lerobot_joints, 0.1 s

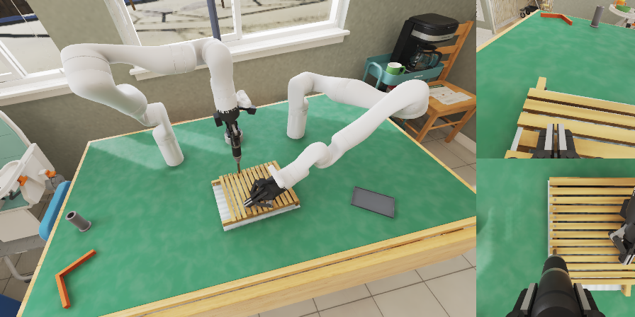R joints -2 43 -95 104 -135 -80 -7, 282 -29 256, 1 6 -100, 100 8 1, 36. L joints -26 79 -62 117 3 -2 78, 457 -21 69, 7 -86 -50, -98 -16 15, 3. Camera 908 -95 795, -69 8 -72, 21 97 -10
{"right_j1.pos": -2.2, "right_j2.pos": 43.1, "right_j3.pos": -94.8, "right_j4.pos": 104.0, "right_j5.pos": -135.4, "right_j6.pos": -79.7, "right_j7.pos": -6.6, "right_grip.pos": 42, "left_j1.pos": -26.4, "left_j2.pos": 78.5, "left_j3.pos": -62.1, "left_j4.pos": 116.5, "left_j5.pos": 2.7, "left_j6.pos": -2.1, "left_j7.pos": 78.0, "left_grip.pos": 3}

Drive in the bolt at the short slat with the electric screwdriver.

{"right_j1.pos": -2.6, "right_j2.pos": 42.7, "right_j3.pos": -95.3, "right_j4.pos": 103.0, "right_j5.pos": -136.1, "right_j6.pos": -80.7, "right_j7.pos": -5.9, "right_grip.pos": 31, "left_j1.pos": -26.2, "left_j2.pos": 78.6, "left_j3.pos": -61.8, "left_j4.pos": 116.4, "left_j5.pos": 2.6, "left_j6.pos": -2.1, "left_j7.pos": 77.9, "left_grip.pos": 8}
